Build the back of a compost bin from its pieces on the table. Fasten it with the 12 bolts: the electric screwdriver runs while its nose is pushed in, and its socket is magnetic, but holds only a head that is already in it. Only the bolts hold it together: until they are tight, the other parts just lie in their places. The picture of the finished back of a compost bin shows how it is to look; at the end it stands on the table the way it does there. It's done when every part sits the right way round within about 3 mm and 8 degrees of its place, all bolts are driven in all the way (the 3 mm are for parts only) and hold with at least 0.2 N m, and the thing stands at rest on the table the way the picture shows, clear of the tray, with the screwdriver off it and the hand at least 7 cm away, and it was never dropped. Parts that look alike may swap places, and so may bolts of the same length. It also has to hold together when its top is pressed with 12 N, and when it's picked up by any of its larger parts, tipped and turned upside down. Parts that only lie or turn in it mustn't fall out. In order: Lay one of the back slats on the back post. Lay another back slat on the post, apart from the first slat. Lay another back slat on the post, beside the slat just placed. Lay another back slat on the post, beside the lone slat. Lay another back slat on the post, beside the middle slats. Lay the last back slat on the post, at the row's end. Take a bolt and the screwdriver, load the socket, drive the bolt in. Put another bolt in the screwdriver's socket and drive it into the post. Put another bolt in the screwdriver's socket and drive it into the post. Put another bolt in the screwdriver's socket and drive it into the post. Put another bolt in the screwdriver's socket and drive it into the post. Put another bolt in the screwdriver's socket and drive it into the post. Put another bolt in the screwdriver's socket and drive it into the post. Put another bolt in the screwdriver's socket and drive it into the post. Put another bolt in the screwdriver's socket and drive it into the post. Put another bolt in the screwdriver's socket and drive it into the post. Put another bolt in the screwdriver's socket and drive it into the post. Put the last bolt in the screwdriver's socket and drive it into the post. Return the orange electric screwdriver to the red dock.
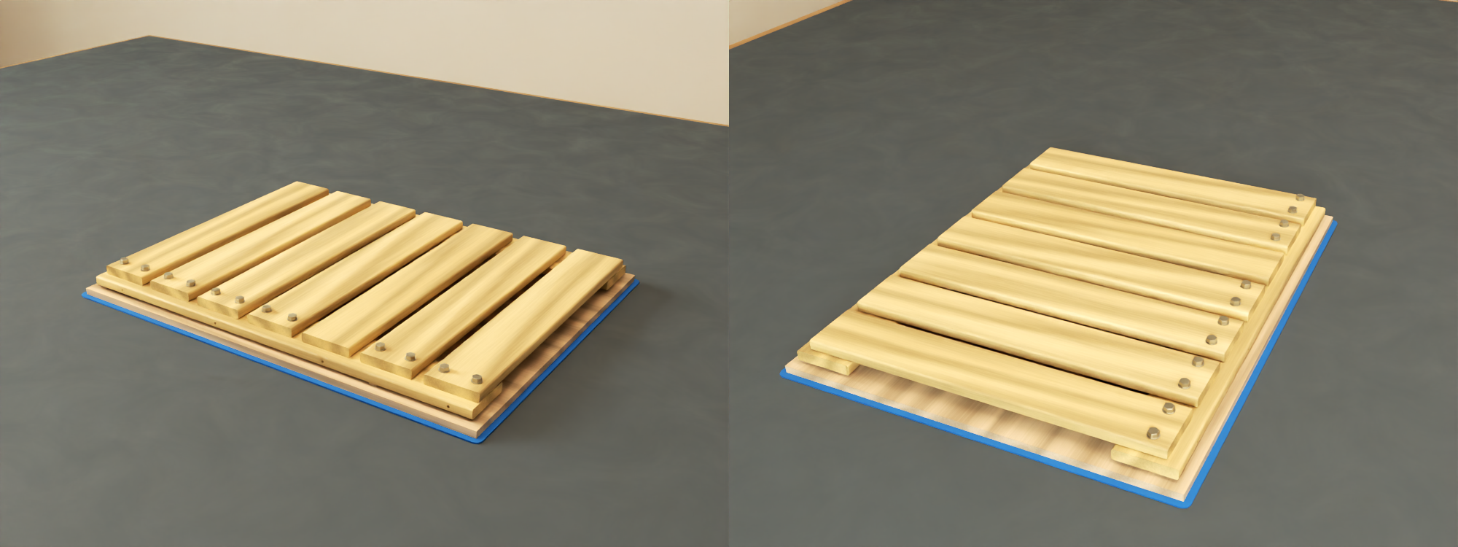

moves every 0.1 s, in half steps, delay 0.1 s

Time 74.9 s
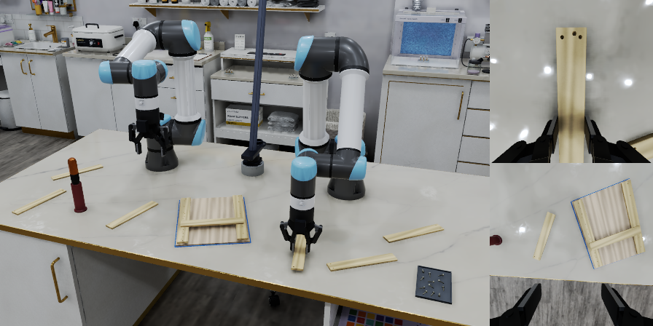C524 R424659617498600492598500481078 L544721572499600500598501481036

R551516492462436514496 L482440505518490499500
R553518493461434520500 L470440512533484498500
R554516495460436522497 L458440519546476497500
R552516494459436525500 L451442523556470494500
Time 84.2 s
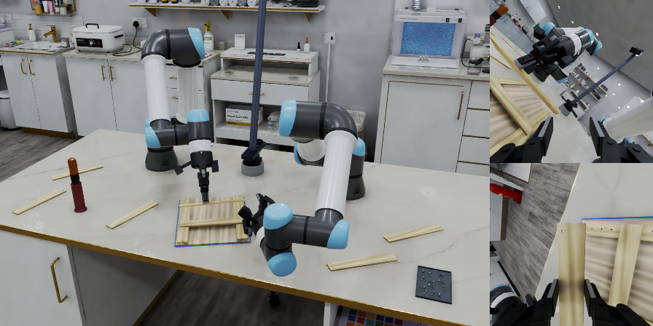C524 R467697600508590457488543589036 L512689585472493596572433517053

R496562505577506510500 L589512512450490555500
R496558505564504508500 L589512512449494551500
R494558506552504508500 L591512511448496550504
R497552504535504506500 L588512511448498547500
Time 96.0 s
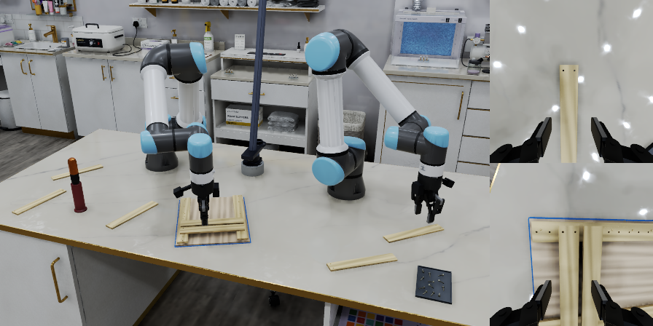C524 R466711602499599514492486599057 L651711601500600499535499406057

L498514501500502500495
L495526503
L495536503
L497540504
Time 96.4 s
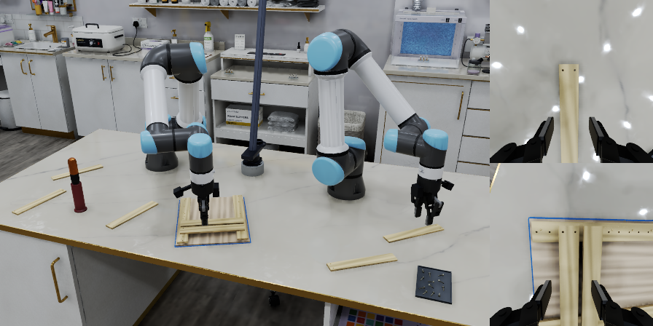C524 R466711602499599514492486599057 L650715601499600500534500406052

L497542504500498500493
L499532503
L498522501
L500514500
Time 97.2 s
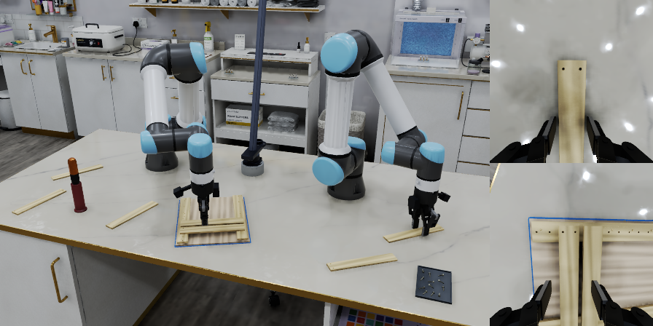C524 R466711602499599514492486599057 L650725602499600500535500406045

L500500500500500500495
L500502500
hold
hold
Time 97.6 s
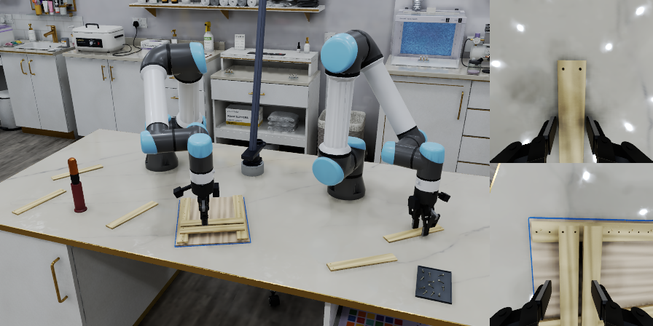C524 R466711602499599514492486599057 L650725602499600500535500406044

L500500500500500500495
hold
L500500500500500500492
hold
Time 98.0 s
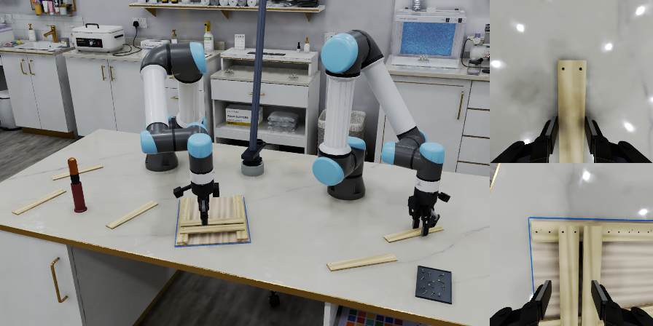C524 R466711602499599514492486599057 L650725602499600500535500406036

hold
hold
L500498500500500500493
L500498500500500500504
hold
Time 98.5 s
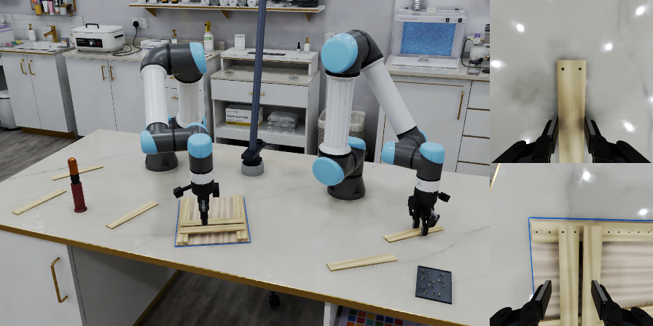C524 R466711602499599514492486599057 L650725602499600500535500406036

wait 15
R497500502 L500498500
R485500506499496498500 L500490500
R466498512498488497500 L501476502
R444498522498482497500 L499460503
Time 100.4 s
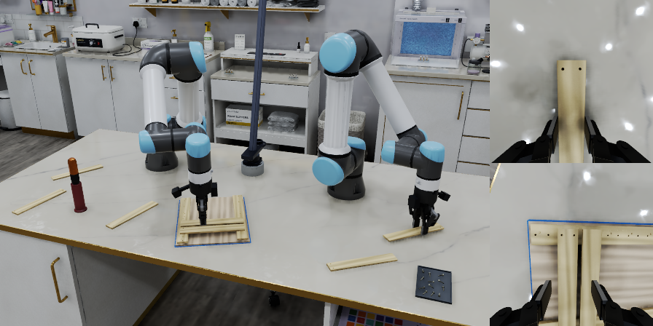C524 R462711604500599513487487598057 L650722602500600499535500406036

R423498531495476496500 L490452503500496500500
R410498536494470494500 L473454506502488499500
R402496538494468494500 L451464507502478499500
R401496541495468496500 L426480507502468499500
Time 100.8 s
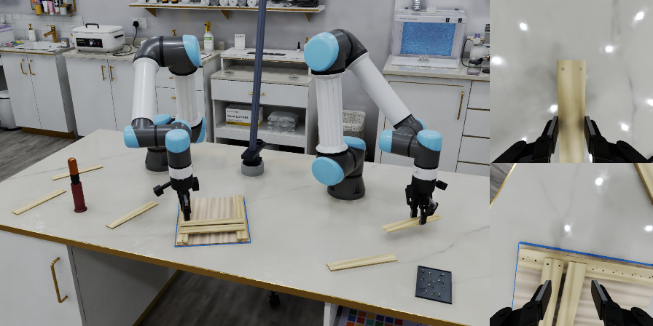C524 R443711611502600509466492594057 L644713603500600499543499410036

R403496540495468498500 L408490508502460499500
R402498538495468498500 L400494510499456498500
R403498536495468498500 L398498511499454498500
R403496536494468501500 L397502512497454499500
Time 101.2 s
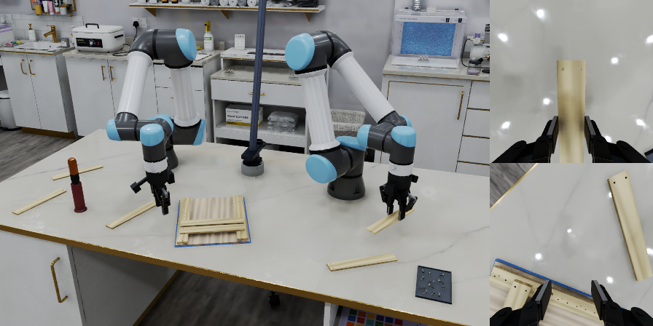C524 R422710619502600505444497583057 L623711605503600500570498429036

R401494539494468501500 L395502513497454499500
R401496539496470500500 L396500514498454501500
R405498539497470502500 L395498513498454501500
R423504531497474504500 L395498513497454502500
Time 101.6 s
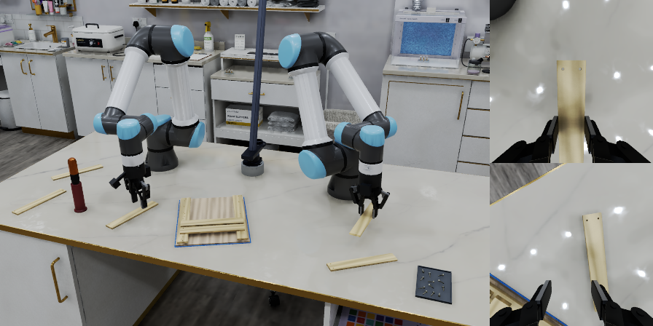C524 R400709628502600501426500567057 L600711608504600499590496457036

R445508521497482504500 L395500513497454502500
R467510511499490503500 L393498514496454500500
R487508505 L395498513496454500500
L393500514495454503500
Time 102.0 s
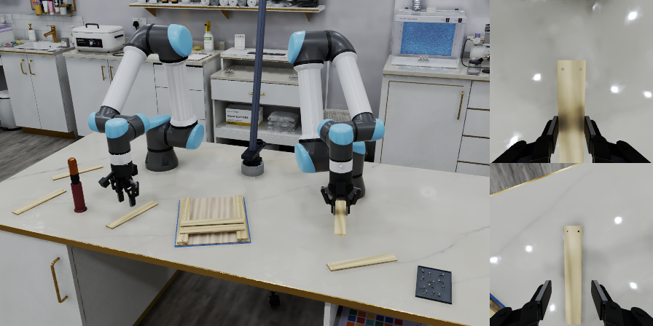C524 R392711631500600500420500560057 L577711611506600498599494492036

R500500500498500501500 L395500513495454503500
L395500513495454503500
L390500513495454503500
L392500512494454506500
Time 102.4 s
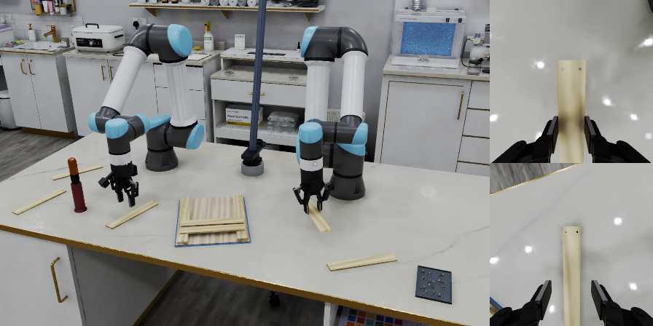C524 R392711631500600499420500560057 L553711614507600496596494527036

L392500512494454506500
L394500511494454506500
L396500510494454506500
L394500511492454507500
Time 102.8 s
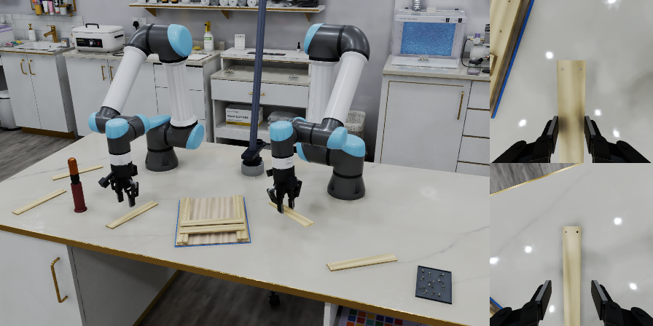C524 R392711631500600499420500560057 L530711617507600494581498559036

L392500512493454508500
L393498514493454508500
L395500513495454507500
L392502512494454510500
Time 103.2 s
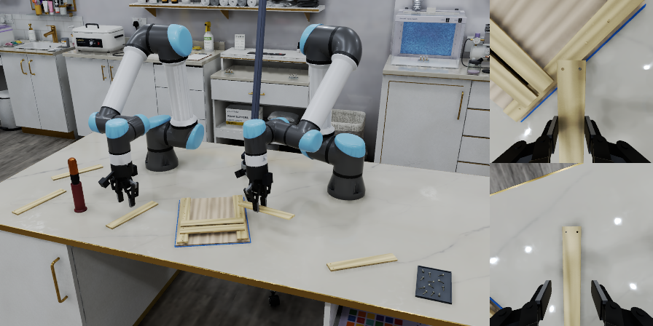C524 R392711631500600499420500560057 L507710620506599491555504583036

L394504511494456510500
L394500511494454510500
L396498510494454510500
L395496508495454512500
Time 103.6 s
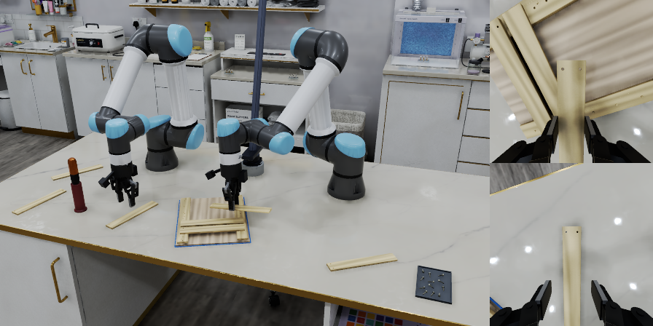C524 R392711631500600499420500560057 L484710623504599488523510597036

L401502507497458511500
L415510508497464511500
L437522505498474508500
L462530501498484505500
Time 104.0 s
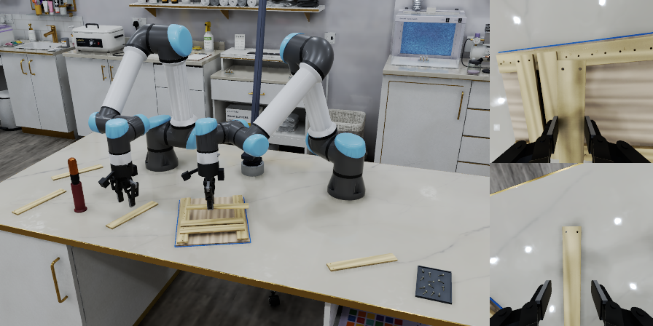C524 R392711631500600499420500560057 L466712625502599487495513599036

L483534498499492503500
L494526497
L499516498
hold
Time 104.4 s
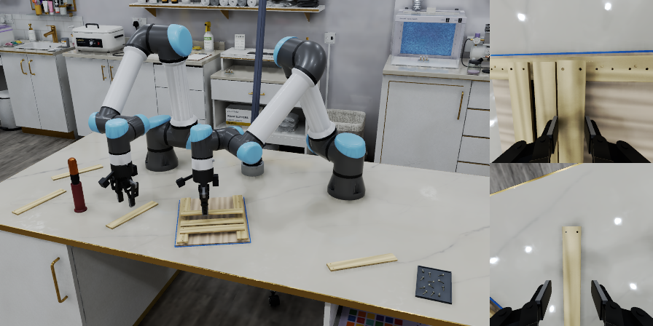C524 R392711631500600499420500560057 L464718625501599487492513599036

hold
hold
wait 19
L501502502498500501500
L499504503496500500500
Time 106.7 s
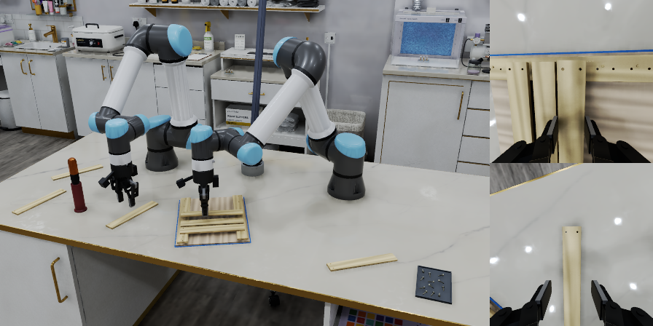C524 R392711631500600499420500560057 L464718625501599486492514599036

L499506503495500498500
L500508504495498498500
L500510504496498500500
L499508503496500500500
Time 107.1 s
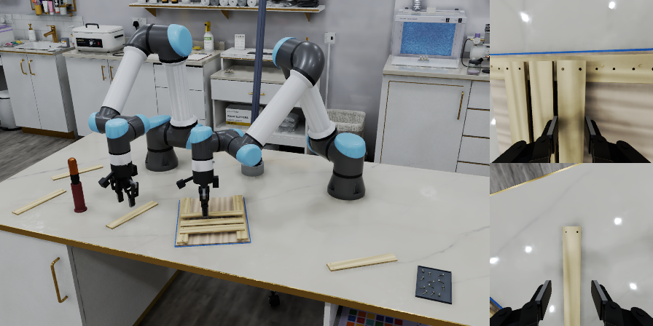C524 R392711631500600499420500560057 L464720626501598482491518598036

L498504501
L501502502
hold
L500502500500500500514
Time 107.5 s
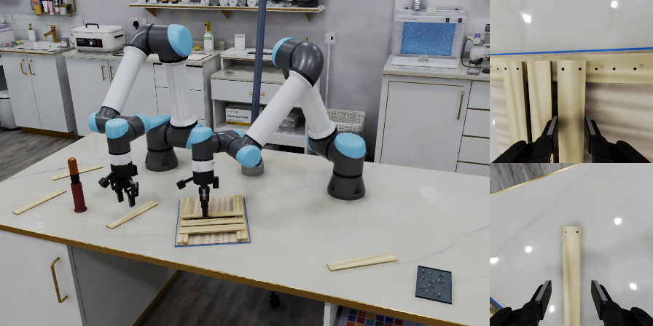C524 R392711631500600499420500560057 L464720626501598481491519598036

L500502500500500500505
hold
hold
hold
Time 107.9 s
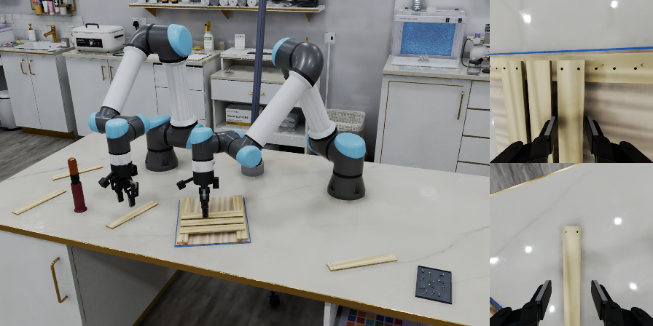C524 R392711631500600499420500560057 L464721626501598481491519598042

L498496501
L499492498
L500494496
L500500496
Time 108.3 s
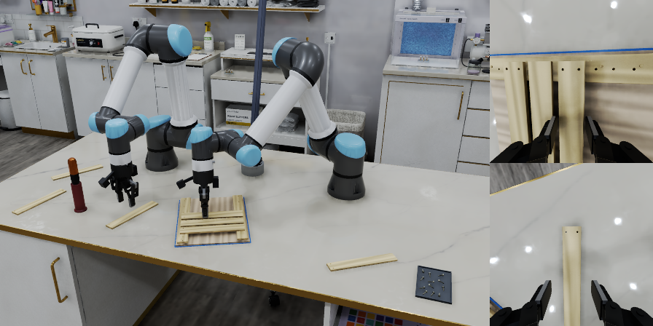C524 R392711631500600499420500560057 L464720626501598481491519598042

L500502496
L502500495
L502500495
hold
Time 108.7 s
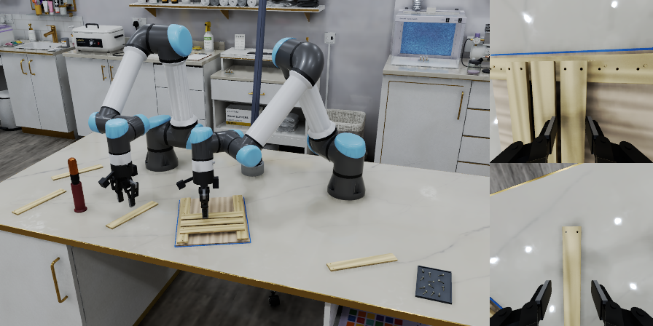C524 R392711631500600499420500560057 L464720625501598481491519598042

hold
hold
L499502503
L500500504500500500503
L500492504
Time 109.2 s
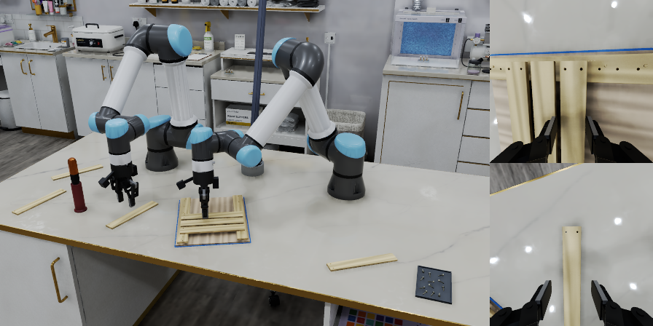C524 R392711631500600499420500560057 L464720625501598481491519598042

L499480503500500500512
L498468501
L501462502
L501468502500500500503
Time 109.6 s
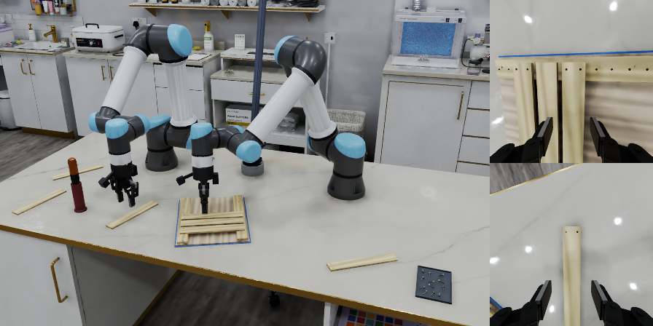C524 R392711631500600499420500560057 L464714626501598481491519598054

L501478502
hold
hold
hold
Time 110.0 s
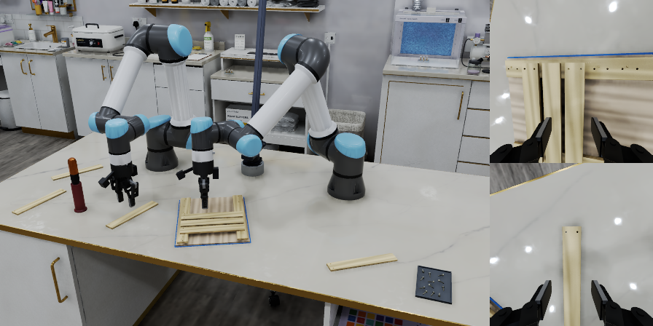C524 R392711631500600499420500560057 L464711626501598481491519598057

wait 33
R500506500
R498514501500500500494
R497526499
R497534499
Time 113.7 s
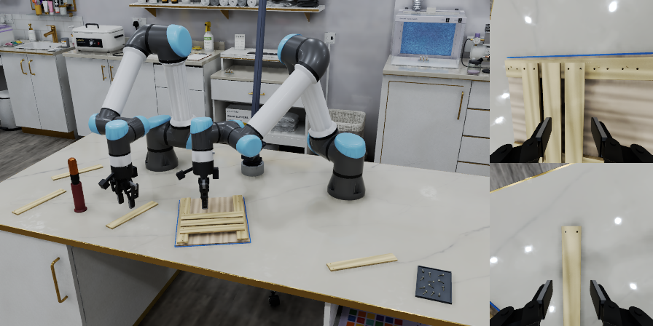C524 R391714631500600499420500560051 L464711626501598481491519598057

R498542501
R497540499500500500494
R500534500
R500522500
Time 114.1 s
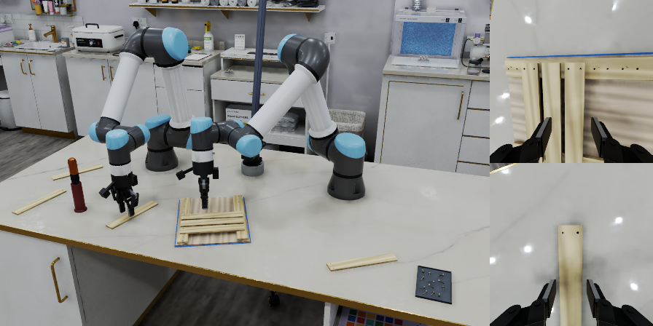C524 R391722631500600500420500560044 L464711626501598481491519598057

R500514500
R500508500
hold
hold
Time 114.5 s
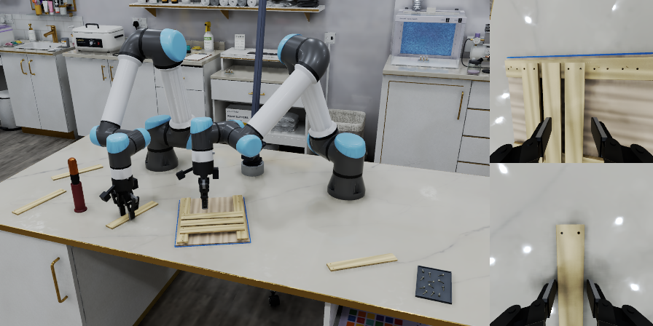C524 R391725631500600500420500560044 L464711626501598481491519598057

hold
hold
R500502500
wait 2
R500500500500500500495
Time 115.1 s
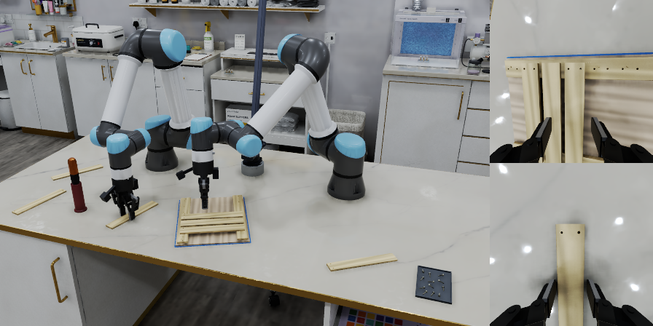C524 R391725631500600500420500560044 L464711626501598481491519598057

hold
hold
hold
R500500500500500500491
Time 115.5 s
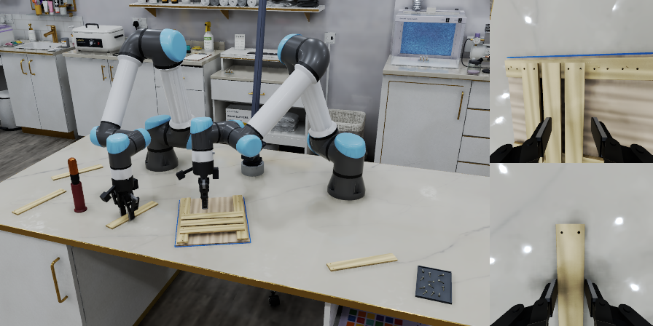C524 R391725631500600500420500560039 L464711626501598481491519598057

hold
hold
hold
R500500500500500500493
R500500500500500500504
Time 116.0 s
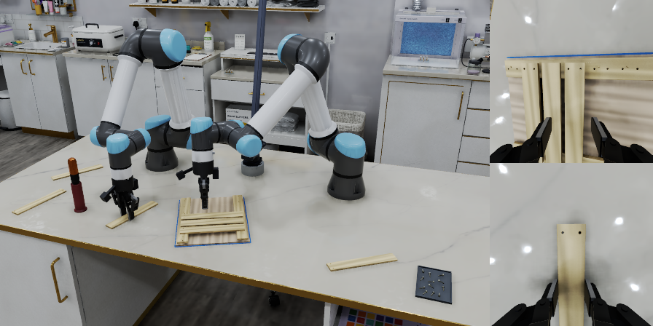C524 R391725631500600500420500560036 L464711626501598481491519598057

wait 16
R500498500 L502500499
R500490500 L510500492502498499500
R502480499 L522500486
R502466499 L542498477502498499500
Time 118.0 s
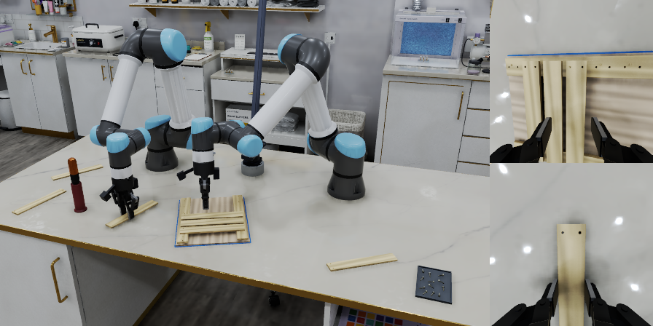C524 R391723631500600500420500560036 L466711624502598482491518598057

R506454499 L562498468503498498500
R521454500500506500500 L577496457505498497500
R539460501498514501500 L585496451505498497500
R565474505497522502500 L584498449503496498500
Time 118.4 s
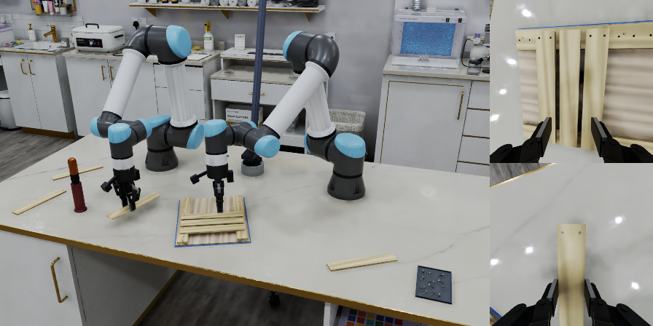C524 R396713631500600499423501564036 L482710616503599485489515598057

R586484507496530500500 L585500448504496495500
R598492507495534498500 L586498450504498495500
R603498505495534498500 L585496451503496498500
R606500505495536498500 L585496448503496498500
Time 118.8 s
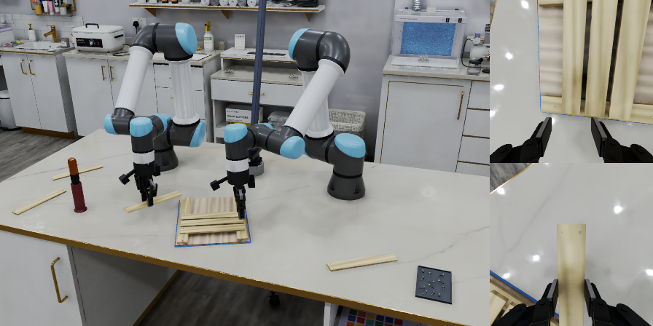C524 R417711633498600495441503581036 L501710605504599488487512598057

R605500508494536497500 L587498447505498497500
R605498508493536495500 L589498451505496497500
R605498508492534493500 L590498452503496498500
R604496506493534492500 L589500451504496500500
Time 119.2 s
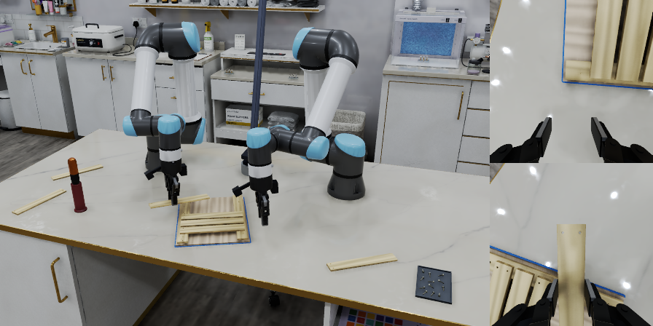C524 R440711634498600490466509593036 L520709594505600492485509598057

R600498506493534492500 L588500449
R588506506495530491500 L587500447504498500500
R574516505496524493500 L585500448504496500500
R546526504497514495500 L585500451
